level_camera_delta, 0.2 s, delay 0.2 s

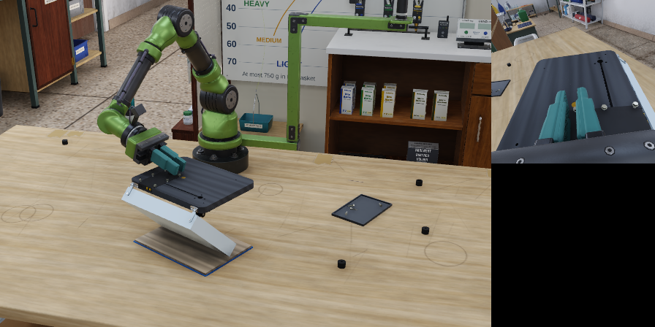R -166 645 1465, 77 33 -54, -58 0 -82, 14. Camera 840, 0 40 92, 100 1 0

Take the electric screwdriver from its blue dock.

R494489504500500500500
